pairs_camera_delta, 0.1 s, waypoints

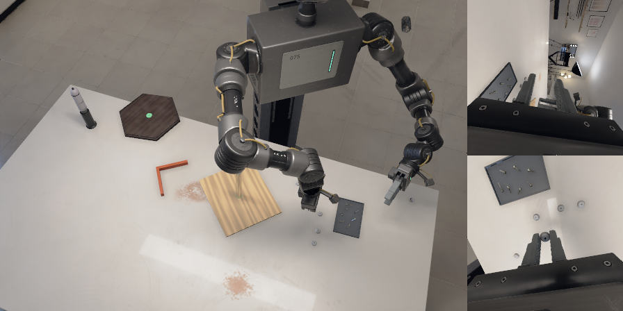R 286 180 1430, 22 53 82, -34 83 -45, 18. L 538 152 1392, -60 77 -23, -28 -47 -83, 36. Base. Camera 1402, -3 -56 -83

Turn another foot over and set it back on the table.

R: position x=-9 y=+31 z=+32 rotation rx=-0.5 ry=-6.7 rz=+5.1 grip=-3 | L: position x=+30 y=+10 z=+8 rotation rx=-3.3 ry=+13.9 rz=-7.4 | base forward=+0 left=+0 turn_left=+0.0
